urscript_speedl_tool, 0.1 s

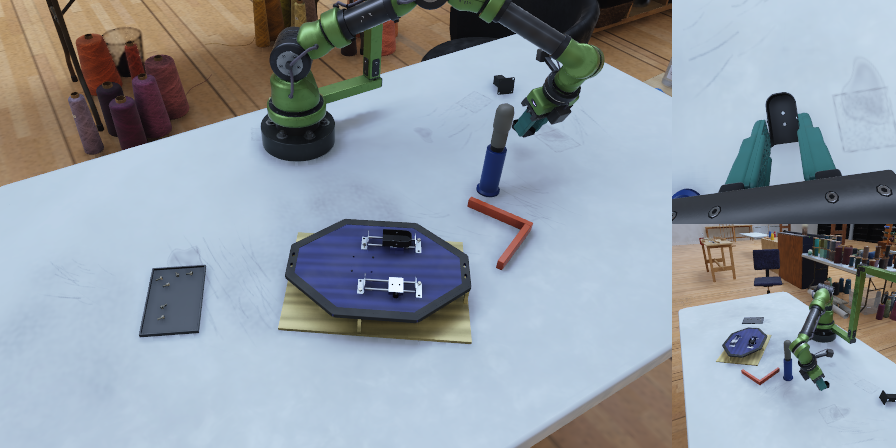R 414 703 1065, -18 90 39, 90 -1 43, 29. Camera 768, -1 68 73, 100 1 0

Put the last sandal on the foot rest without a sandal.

speedl(in_tool([0.064, 0.003, -0.122, 0.00, 0.00, 0.00]), a=5)
rq_move(205)
